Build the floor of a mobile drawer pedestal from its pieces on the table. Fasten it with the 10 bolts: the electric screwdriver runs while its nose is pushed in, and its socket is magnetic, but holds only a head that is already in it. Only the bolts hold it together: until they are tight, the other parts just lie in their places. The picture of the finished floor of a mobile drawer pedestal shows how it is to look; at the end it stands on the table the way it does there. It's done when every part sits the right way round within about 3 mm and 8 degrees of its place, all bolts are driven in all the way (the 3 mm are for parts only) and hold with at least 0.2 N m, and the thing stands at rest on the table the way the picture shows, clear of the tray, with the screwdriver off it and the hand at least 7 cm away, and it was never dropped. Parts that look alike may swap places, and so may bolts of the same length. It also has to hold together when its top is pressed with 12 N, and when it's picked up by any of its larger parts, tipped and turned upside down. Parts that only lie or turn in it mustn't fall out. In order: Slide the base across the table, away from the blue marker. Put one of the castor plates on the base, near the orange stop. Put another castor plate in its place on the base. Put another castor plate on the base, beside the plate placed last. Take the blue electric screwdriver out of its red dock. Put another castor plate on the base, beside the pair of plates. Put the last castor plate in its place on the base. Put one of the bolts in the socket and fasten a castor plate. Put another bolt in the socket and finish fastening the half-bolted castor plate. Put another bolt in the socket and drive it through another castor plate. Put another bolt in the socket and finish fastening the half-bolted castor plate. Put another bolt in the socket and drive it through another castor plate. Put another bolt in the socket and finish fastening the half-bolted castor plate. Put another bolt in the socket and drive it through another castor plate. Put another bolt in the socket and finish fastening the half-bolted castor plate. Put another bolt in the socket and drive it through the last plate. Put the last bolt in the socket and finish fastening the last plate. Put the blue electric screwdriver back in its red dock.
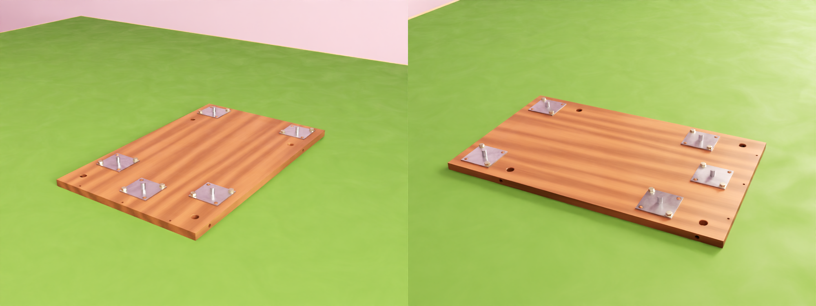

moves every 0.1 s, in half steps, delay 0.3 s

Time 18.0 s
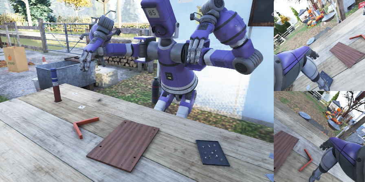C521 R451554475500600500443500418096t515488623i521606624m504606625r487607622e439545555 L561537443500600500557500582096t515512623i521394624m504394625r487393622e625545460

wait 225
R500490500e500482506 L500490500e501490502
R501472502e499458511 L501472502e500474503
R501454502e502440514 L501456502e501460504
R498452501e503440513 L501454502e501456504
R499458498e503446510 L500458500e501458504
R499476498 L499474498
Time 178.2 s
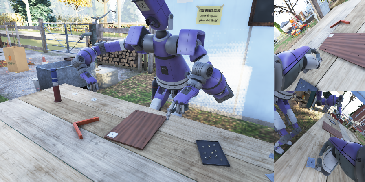C521 R428613542500600500579500439002t518535605i519559605m507544565r490541557e433551620 L549601439501600501582499557000t533422594i528390621m505460564r490462559e617593490

Rt500498501r500500504
Rm500500502
hold
Rm500500502
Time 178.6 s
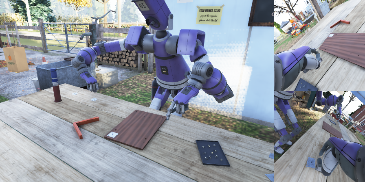C521 R428613542500600500579500439004t517534606i518561608m507544571r490541563e433551620 L549601439501600501582499557000t533422594i528390621m505460564r490462559e617593490

Rm500500502
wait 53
R500502500
R500506500
R502514501
R502528504500498500500
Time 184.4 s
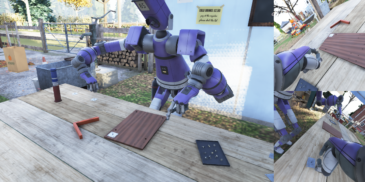C521 R428613542500600500579500439005t517532607i518561608m507543574r490541566e433551620 L549601439501600501582499557000t533422594i528390621m505460564r490462559e617593490

R501540506501496498500
R501546506
R500542503500498500500
R500536503
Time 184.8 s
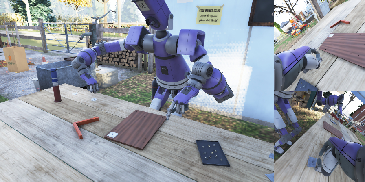C521 R428616542500600500580500440005t517532607i518561608m507543574r490541566e433552620 L549601439501600501582499557000t533422594i528390621m505460564r490462559e617593490

R500524500500498500500
R500516500
R500508500
R500504500
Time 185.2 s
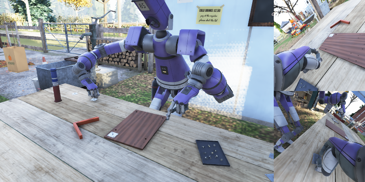C521 R428624543500600500581500441005t517532607i518561608m507543574r490541566e434556618 L549601439501600501582499557000t533422594i528390621m505460564r490462559e617593490

hold
hold
hold
hold
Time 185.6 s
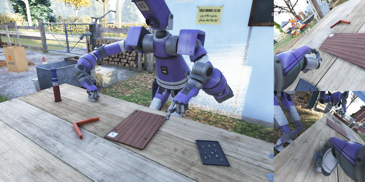C521 R428627543500600501581500442005t517532607i518561608m507543574r490541566e434557618 L549601439501600501582499557000t533422594i528390621m505460564r490462559e617593490

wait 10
R502502501
Rt500502500
R502502501t500503499i500497499
Rt501505498i501495498m500500497r500500497
Rt501505497i501494497
Rt501504498m500500497
Rt500503499m500500497r500500497
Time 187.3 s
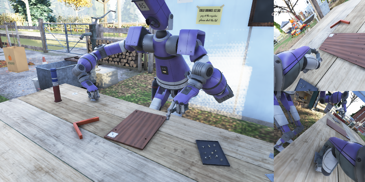C521 R429627543500600501581500442004t517533607i518561608m507543574r490541566e434557618 L549601439501600501582499557000t533422594i528390621m505460564r490462559e617593490

Ri500498500m500500497
Rm500500497r500500497
Rt500502499i500497499m500500497r500501497
Rt500503499i500497499m500500497
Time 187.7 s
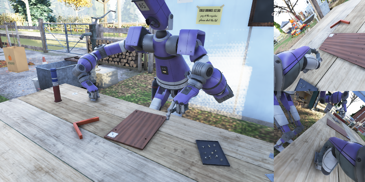C521 R429627543500600501581500442000t518538604i519556605m507543570r490541562e434557618 L549601439501600501582499557000t533422594i528390621m505460564r490462559e617593490

Rm500500497r500501497
Ri501496499m500500497
Rt500504499m500501498r500501498
hold
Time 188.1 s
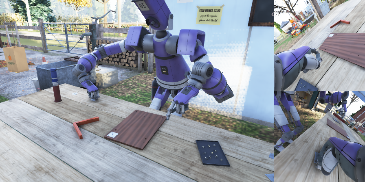C521 R429627543500600501581500442000t518539605i519555606m507544566r490541559e434557618 L549601439501600501582499557000t533422594i528390621m505460564r490462559e617593490

Rm500501499r500501499
Ri500496498
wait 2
Ri501495498
hold
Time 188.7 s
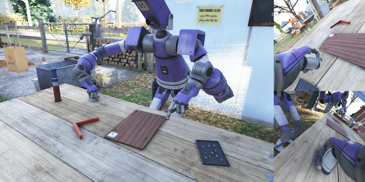C521 R429627543500600501581500442000t518539605i519555607m507545563r490543556e434557618 L550601439501600501582499557000t533422594i528390621m505460564r490462559e617593490

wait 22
R500498500
R500492500
R503482497t501505498
R505472494i501495497
R513468487
R522468479500502500500e497486497
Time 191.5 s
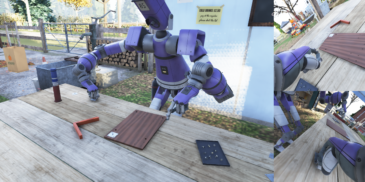C521 R429626543500600501581500442000t518539606i519555607m507545563r490543556e434557618 L549601439501600501582499557000t533422594i528390621m505460564r490462559e617593490

R536472465
R548480457500502500500
R560490448498502499500
R564496444498504499500
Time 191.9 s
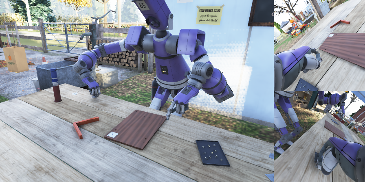C521 R431620540500600501581500441000t518539606i519555607m507545563r490543556e433555618 L549601439501600501582499557000t533422594i528390621m505460564r490462559e617593490

R569498440498504499500
R569498440500504500500
R568498439499504502500
R568498439
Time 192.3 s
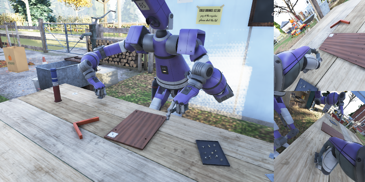C521 R443618530500600500580500440000t518539606i519555607m507545563r490543556e433559613 L549601439501600501582499557000t533422594i528390621m505460564r490462559e617593491

R568498439498504499500e500532443
R568498439
R570498439500504500500
R569496440499504502500
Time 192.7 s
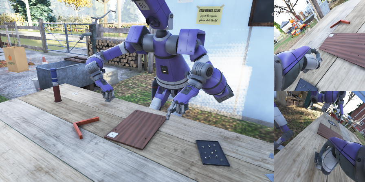C521 R459617516500600500578500437000t518539606i519555607m507545563r490543556e433567603 L549601439501600501582499557000t533422594i528390621m505460564r490462559e617593491

R569498440499504502500
R566498440498504499500
R568498442498504499500
R569498440i501494497
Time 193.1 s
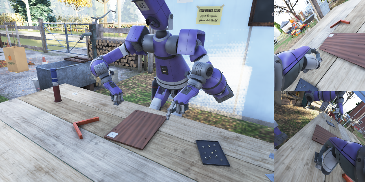C521 R473617503500600500576500435000t518539606i519555607m507545563r490543556e434574589 L549601439501600501582499557000t533422594i528390621m505460564r490462559e617593490

R565500445500504500500
R557504448
R548510457
R536514468499502502500
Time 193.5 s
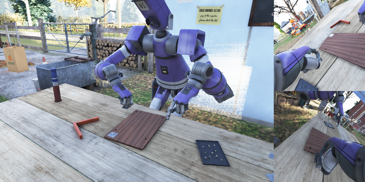C521 R487617491500600500575500433000t518539606i519555607m507545563r490543556e439580574 L549601439501600501582499557000t533422594i528390621m505460564r490462559e617593490

R524514480
R514514489
R504512495
hold
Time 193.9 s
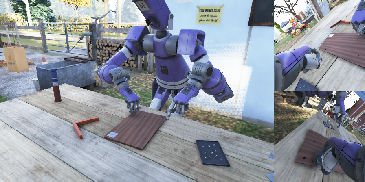C521 R497619482500600500573500432000t518539606i519554608m507545563r490543556e445583563 L549601439501600501582499557000t533422594i528390621m505460564r490462559e617593490

R500502500
hold
hold
hold
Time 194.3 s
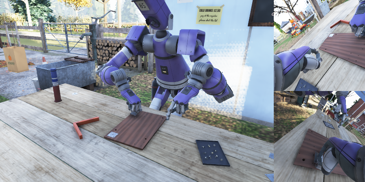C521 R498621481500600500573500432000t518539606i519554608m507545563r490543556e447584561 L549601439501600501582499557000t533422594i528390621m505460564r490462559e617593490

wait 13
Ri501494496
hold
hold
hold
hold
hold
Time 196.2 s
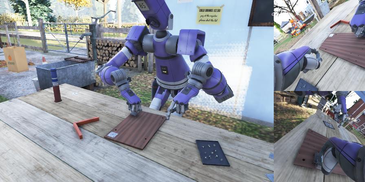C521 R498621481500600500573500432000t518539606i519554607m507545563r490543556e447584561 L549601439501600501582499557000t533422594i528390621m505460564r490462559e617593490

hold
hold
Rt500505498
hold
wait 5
